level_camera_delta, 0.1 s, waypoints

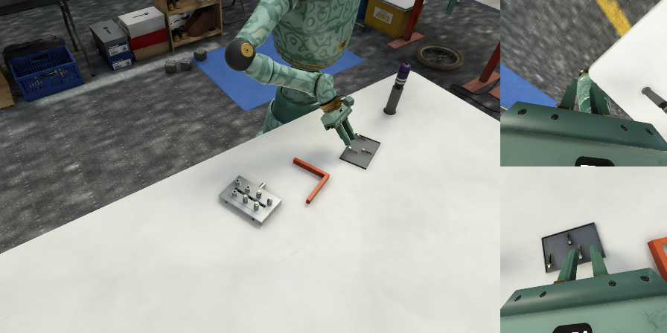R 337 849 901, 52 74 -42, -60 -3 -80, 24. L 785 644 1426, 0 100 1, -41 1 -91, 24. Base. Camera 911, 0 74 67, 100 0 0

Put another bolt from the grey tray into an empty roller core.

R510521507500501494500 L499499500 B500500500
